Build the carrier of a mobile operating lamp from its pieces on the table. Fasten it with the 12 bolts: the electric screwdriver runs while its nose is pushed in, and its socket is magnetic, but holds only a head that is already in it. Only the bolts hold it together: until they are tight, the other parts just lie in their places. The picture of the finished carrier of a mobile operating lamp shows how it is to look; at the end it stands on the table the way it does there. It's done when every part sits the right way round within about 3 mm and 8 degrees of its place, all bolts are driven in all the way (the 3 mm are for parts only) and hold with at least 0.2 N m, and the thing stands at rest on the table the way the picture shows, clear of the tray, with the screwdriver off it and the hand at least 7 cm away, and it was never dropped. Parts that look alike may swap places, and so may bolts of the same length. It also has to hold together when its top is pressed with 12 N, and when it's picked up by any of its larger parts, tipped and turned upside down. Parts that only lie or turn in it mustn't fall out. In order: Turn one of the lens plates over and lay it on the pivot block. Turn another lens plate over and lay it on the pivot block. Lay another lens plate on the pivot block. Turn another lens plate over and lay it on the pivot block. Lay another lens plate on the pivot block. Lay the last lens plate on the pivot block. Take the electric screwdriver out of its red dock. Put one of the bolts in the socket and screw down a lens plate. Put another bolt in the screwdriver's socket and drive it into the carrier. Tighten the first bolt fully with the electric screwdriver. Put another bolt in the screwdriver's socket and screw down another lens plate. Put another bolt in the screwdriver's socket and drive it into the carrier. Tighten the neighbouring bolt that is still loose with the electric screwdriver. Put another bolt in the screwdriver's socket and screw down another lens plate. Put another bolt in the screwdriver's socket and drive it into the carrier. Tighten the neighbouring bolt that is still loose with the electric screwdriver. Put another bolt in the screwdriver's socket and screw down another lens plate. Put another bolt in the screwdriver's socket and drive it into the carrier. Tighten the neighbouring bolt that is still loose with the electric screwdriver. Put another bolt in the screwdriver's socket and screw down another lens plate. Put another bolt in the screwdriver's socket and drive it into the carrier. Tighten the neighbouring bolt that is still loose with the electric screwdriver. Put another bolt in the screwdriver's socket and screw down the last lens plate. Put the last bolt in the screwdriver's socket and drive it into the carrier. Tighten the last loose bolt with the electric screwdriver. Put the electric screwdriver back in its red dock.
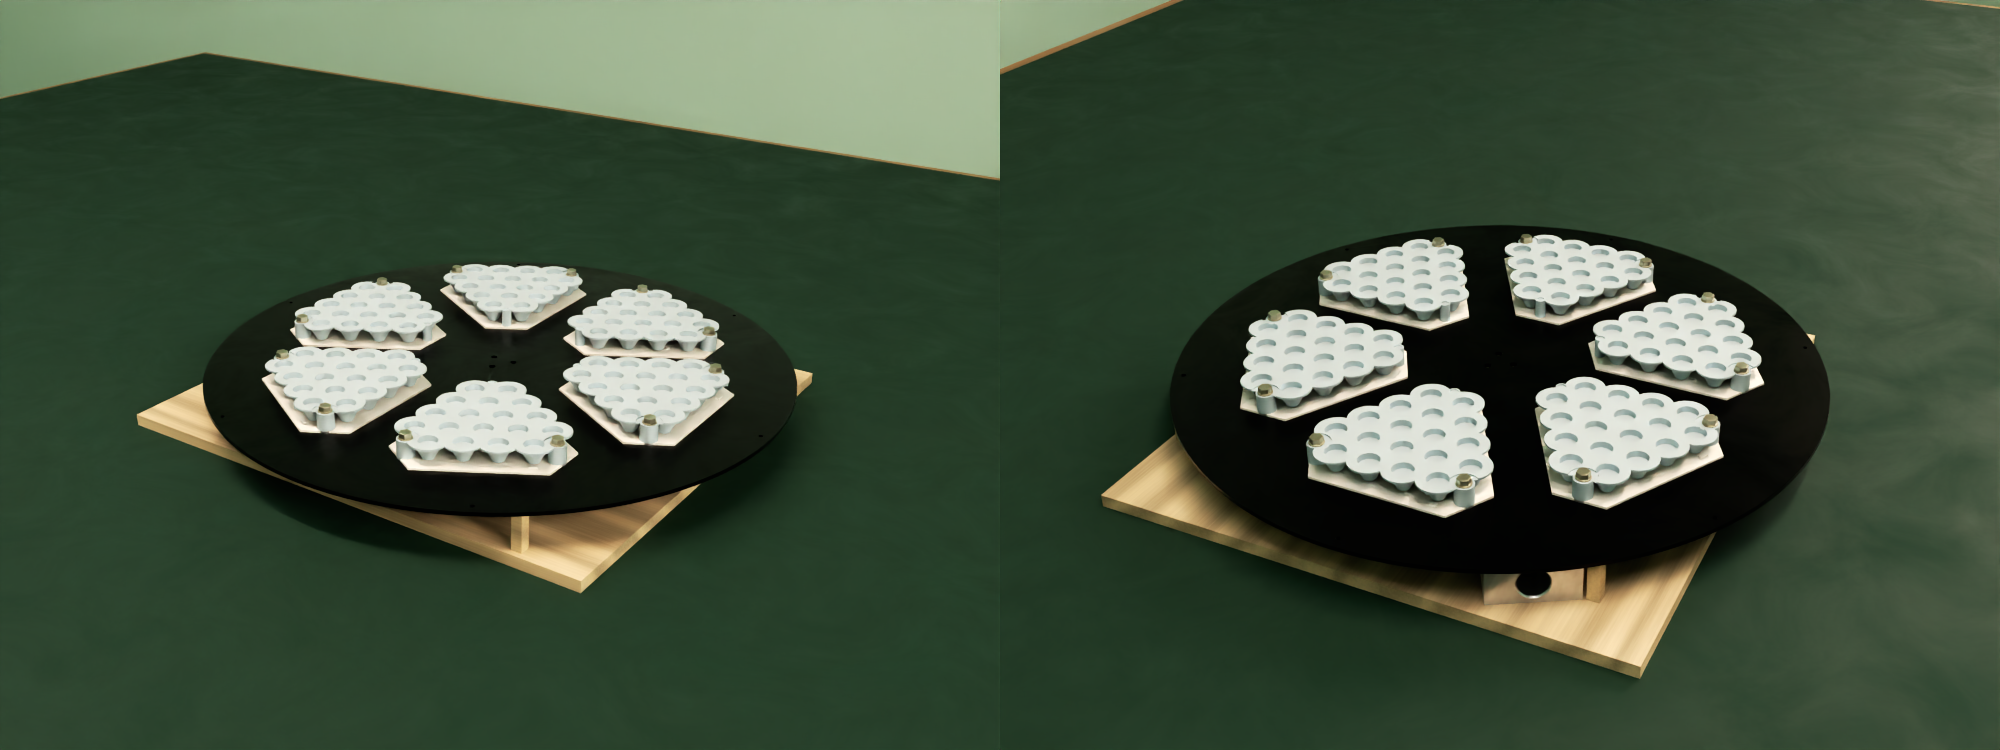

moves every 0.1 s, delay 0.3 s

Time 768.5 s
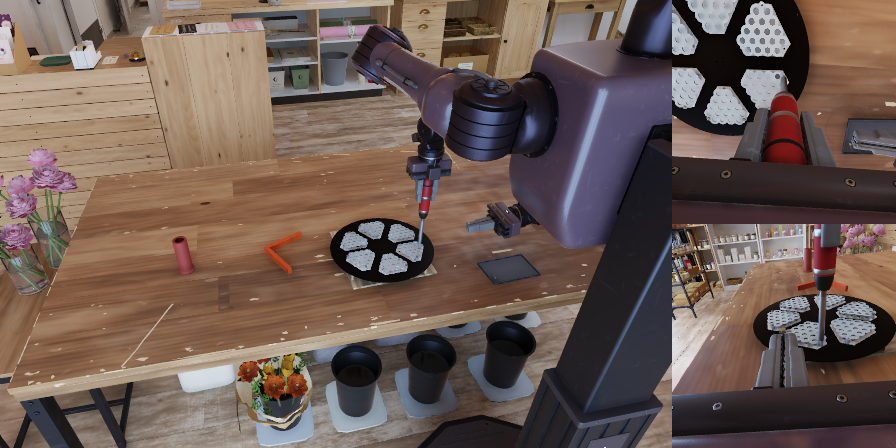C535 R591688520403513480480500598002e690614490 L561671530500600499598500520029e522559482

hold
L500503498
hold
hold
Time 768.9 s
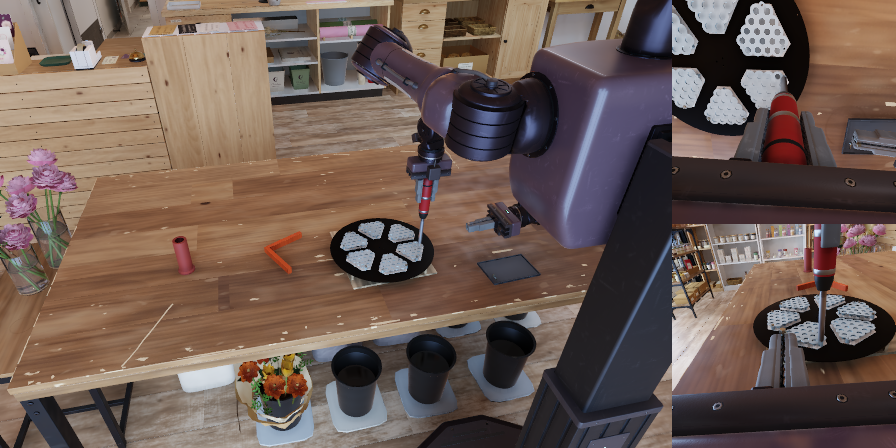C535 R591688520403513480480500598002e690614490 L561671530500600499598501520029e522559483

L500503499
hold
L500503498
hold
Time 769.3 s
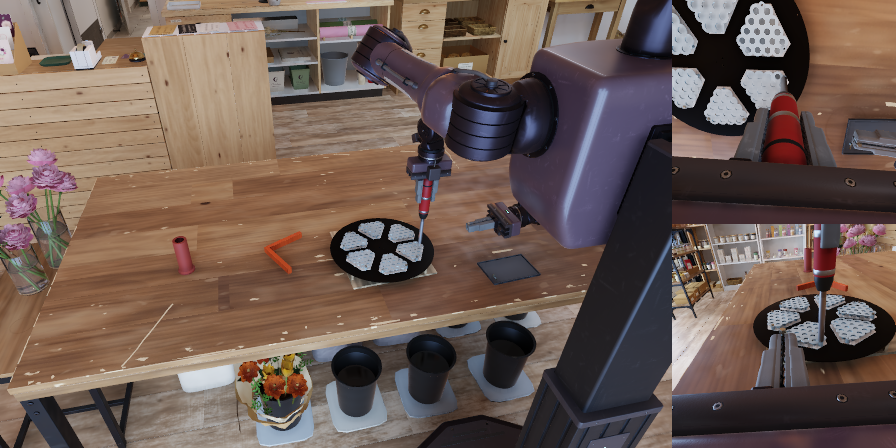C535 R591688520403513480480500598002e690614490 L561671530500600499598500520029e522559482

hold
hold
hold
L500503499
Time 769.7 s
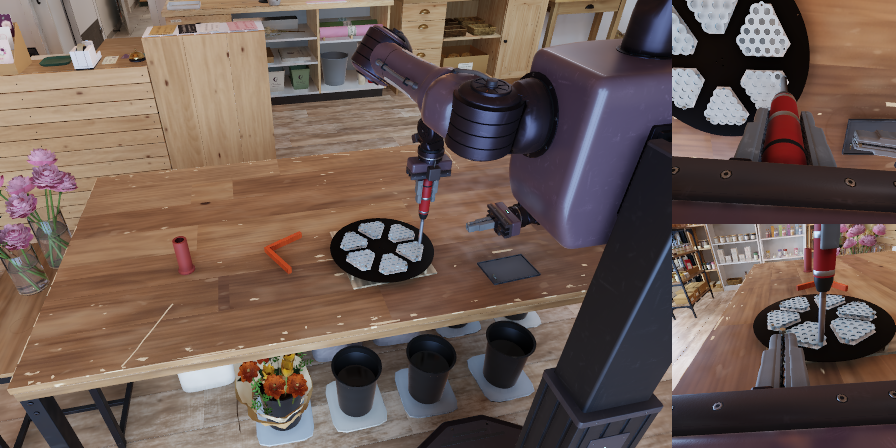C535 R591688520403513480480500598002e690614490 L561671530500600500598500520029e522559482

hold
L500503499
hold
hold
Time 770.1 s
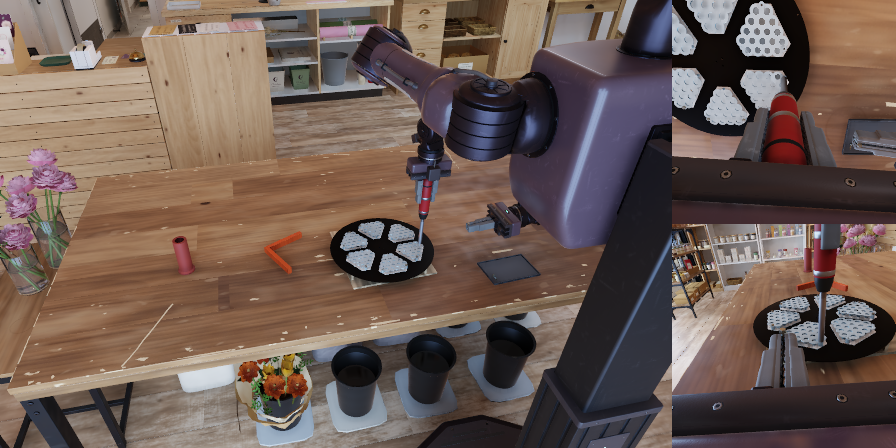C535 R591688520403513480480500598002e690614490 L561671530500600499598500520029e522559483

hold
hold
hold
hold
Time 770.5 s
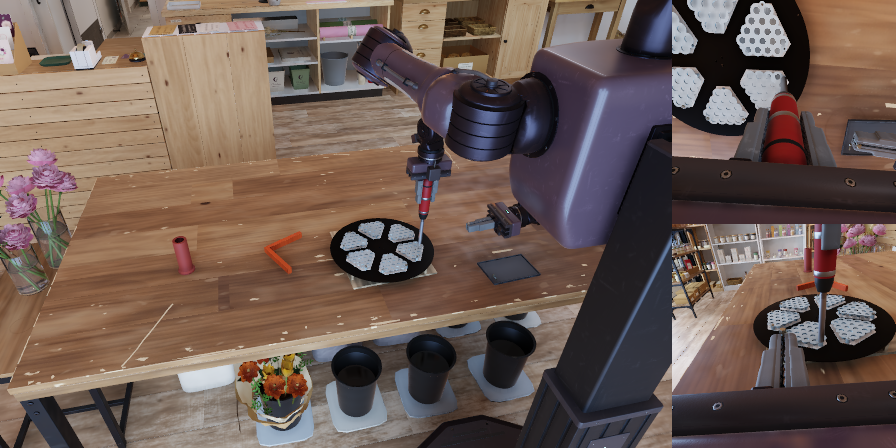C535 R591688520403513480480500598002e690614490 L561671530500600499598500521029e522559483

hold
hold
hold
hold
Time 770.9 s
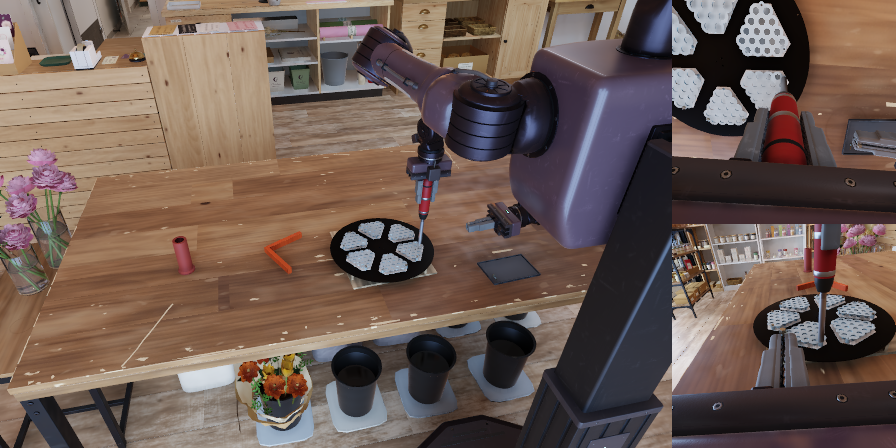C535 R591688520403513480480500598002e690614490 L561671530500600499598501520029e522559483

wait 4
L500501499501498500500
L500497499501495500500
L499496499501496500500
L500497499501498499500
L500496500
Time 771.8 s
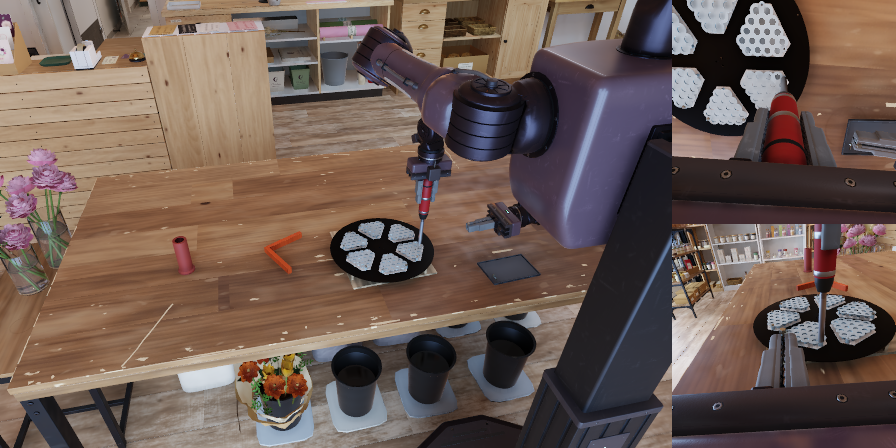C535 R591688520403513480480500598002e690614490 L561671530499600499598501521029e522559483

L501494500
L501493500
L500494499
L499496498
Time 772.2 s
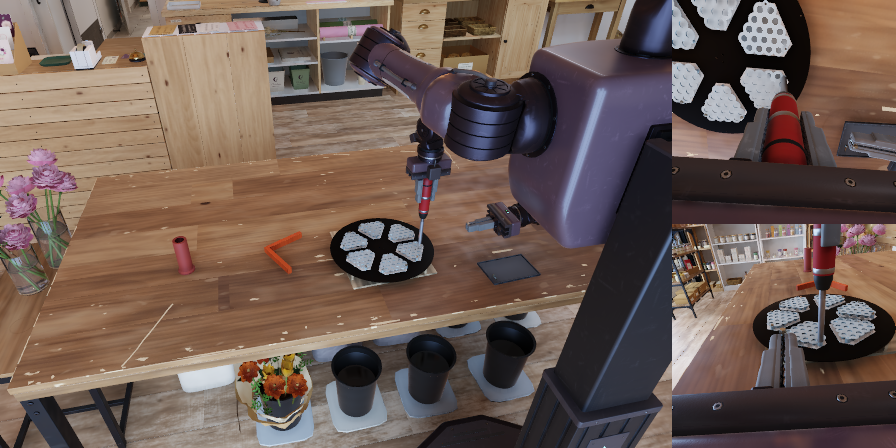C535 R591688520403513480480500598002e690614490 L561671530500600499597500525029e521559482

hold
hold
hold
hold
